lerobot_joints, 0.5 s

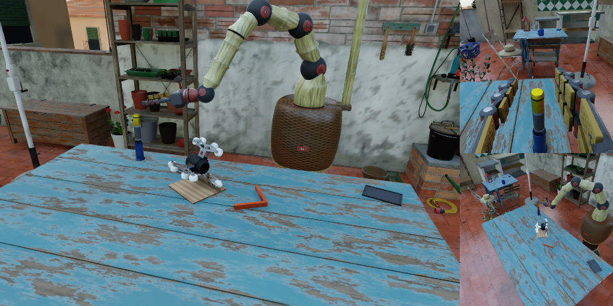R joints 51 29 37 83 -133 55 -23, 406 -722 309, 3 -98 -20, -100 -3 0, 56. Torso joints 280. Base. Camera 1643 -17 664, -89 -22 -41, -25 97 2
{"j1.pos": 50.8, "j2.pos": 28.7, "j3.pos": 37.5, "j4.pos": 82.8, "j5.pos": -132.6, "j6.pos": 54.7, "j7.pos": -22.6, "grip.pos": 43, "t1.pos": 280.5, "forward.pos": 0.0, "left.pos": 0.0, "turn_left.pos": 0.0}

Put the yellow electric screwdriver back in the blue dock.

{"j1.pos": 50.9, "j2.pos": 27.8, "j3.pos": 37.0, "j4.pos": 83.2, "j5.pos": -132.1, "j6.pos": 54.0, "j7.pos": -23.6, "grip.pos": 43, "t1.pos": 280.4, "forward.pos": 0.0, "left.pos": 0.1, "turn_left.pos": 0.0}
